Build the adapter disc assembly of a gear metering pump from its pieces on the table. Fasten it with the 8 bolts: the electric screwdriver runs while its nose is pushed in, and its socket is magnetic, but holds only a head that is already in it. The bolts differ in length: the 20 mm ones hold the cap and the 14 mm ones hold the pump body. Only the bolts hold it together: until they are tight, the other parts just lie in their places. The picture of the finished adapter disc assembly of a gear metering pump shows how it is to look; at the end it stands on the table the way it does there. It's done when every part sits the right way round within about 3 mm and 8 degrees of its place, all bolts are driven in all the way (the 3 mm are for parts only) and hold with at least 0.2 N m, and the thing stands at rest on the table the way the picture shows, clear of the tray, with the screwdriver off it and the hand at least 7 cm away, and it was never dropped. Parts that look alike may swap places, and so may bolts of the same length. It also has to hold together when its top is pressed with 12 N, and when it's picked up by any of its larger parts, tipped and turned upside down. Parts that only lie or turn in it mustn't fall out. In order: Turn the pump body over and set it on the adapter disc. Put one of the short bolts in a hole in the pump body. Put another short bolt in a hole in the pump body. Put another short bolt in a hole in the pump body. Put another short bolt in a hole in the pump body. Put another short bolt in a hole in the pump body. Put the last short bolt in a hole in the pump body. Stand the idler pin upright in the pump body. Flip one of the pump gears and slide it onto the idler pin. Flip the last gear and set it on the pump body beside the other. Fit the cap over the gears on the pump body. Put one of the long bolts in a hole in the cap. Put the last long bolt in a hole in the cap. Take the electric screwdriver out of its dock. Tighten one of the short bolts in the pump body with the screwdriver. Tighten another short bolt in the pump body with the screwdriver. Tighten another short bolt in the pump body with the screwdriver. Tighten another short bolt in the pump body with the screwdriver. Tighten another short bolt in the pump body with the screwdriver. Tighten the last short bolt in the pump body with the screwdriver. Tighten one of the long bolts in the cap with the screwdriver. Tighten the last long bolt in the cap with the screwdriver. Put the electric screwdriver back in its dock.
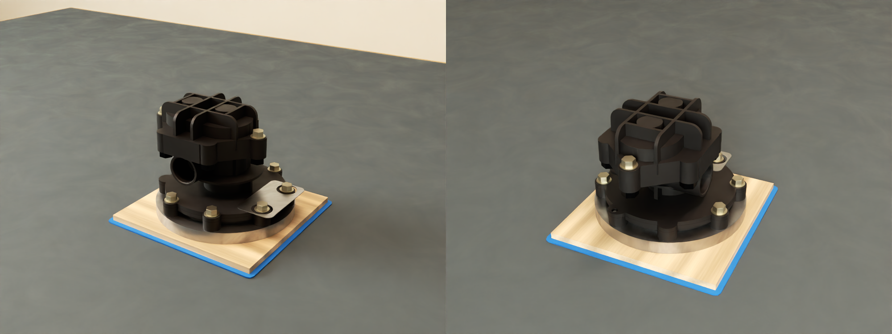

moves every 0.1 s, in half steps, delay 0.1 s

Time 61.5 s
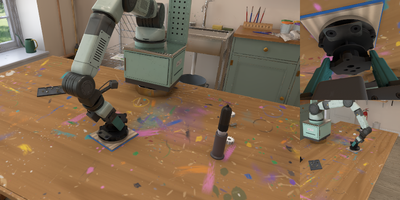C528 R472622433536583542424500565073e478513458

hold
R498502502502500498500
R498502500
R498500498
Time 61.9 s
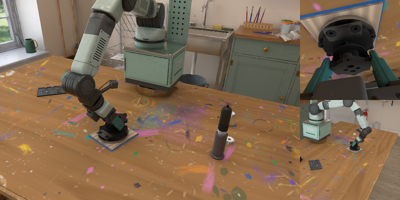C528 R472622433536583541425500566073e478513458

R500502498
hold
R500502500
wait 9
R500502500500500500517
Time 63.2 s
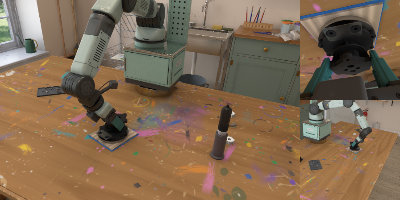C528 R472623433536583542424500565073e478514458

hold
hold
hold
hold
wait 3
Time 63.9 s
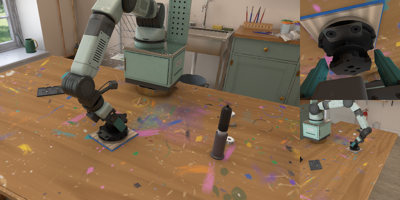C528 R472623433536583542424500565090e478514457

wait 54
R500498498
R496492498
R488484501
R481476506498502502504
R470468517495504507500
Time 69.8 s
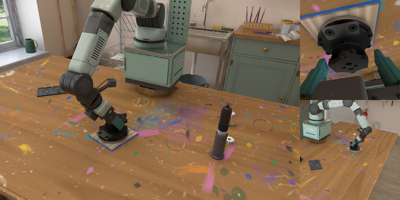C528 R471620434536583542425500566090e477513458

R457464531495506509500
R443462547493508511500e491442529
R438460561491508511500
R439460567489508513500
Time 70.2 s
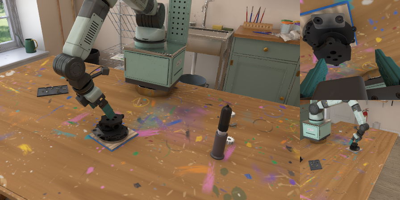C528 R460612441532588536428498569094e475502463

R437462571489510513500
R440464573489510513500
R442464575491510513500
R444464575491512513500
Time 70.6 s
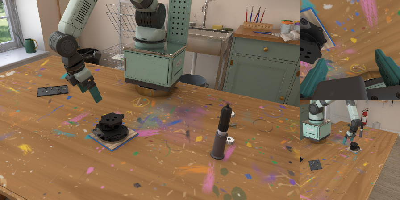C528 R447604457525593526434498575094e472488474

R445470570491510511500
R439474567491510509500
R432478562493512509500
R428482560497512506500
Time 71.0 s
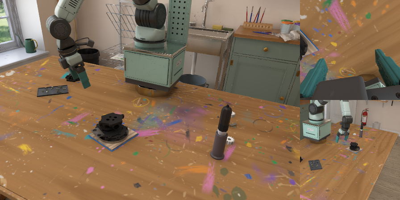C528 R434598472520597517440498580094e468478485

R426488560498512504500
R422492561496512504500
R426496560496510504500
R427502568498512502500
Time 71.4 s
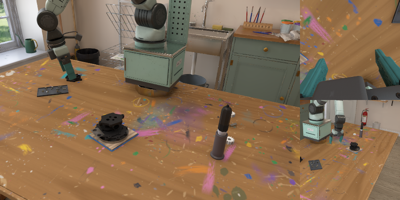C528 R417595486517598513448498586094e460477493

R435512569500512500500
R439520571500510500500e450526524
R444526573500510498500
R446530574500512498500
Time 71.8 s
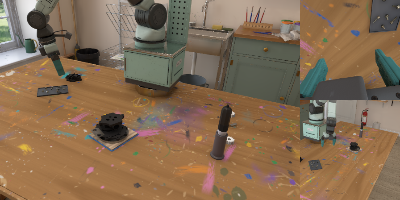C528 R403598501519598511455499590094e449481499

R448534574500512498500
R457536567500510496500
R464534560500508496500
R473528547500506498500
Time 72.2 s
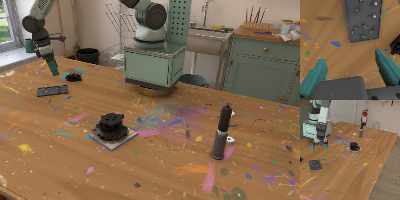C528 R392606517523597508463500593094e437489507

R482520534500504500500
R488514521
R495508509
R498504502
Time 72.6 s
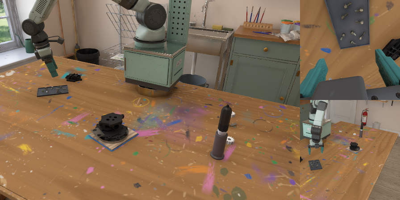C528 R388610523523597508465501594094e431494511

hold
R500500500
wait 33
R500500500502500500500
R500502500
